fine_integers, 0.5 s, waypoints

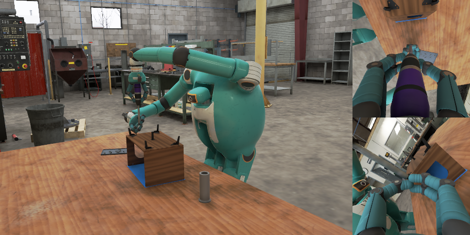R 399 -192 940, 17 99 0, 60 -10 -79, 0, tips 0 -4 128, 12 3 130, -12 4 130. L 404 -198 1077, 0 -2 -100, 95 -30 1, 21, tips 0 20 144, 12 -20 146, -12 -18 146. Base. Camera 1099 1338 1319, -51 -84 -20, -85 52 -3
39939,-19187,93983,-15588,-3894,-6493,0,0,-419,12831,1151,348,13015,-1151,354,12968,40364,-19764,107713,25130,18501,-183,2130,0,1963,14426,1152,-1951,14602,-1151,-1803,14554,0,0,0

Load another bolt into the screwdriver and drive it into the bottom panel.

39922,-19185,94007,-15590,-3898,-6495,0,0,-271,12735,1152,107,12899,-1152,157,12879,40401,-19707,107714,29193,11157,-260,671,0,-1021,12913,1152,525,13505,-1152,403,13642,-8,9,0
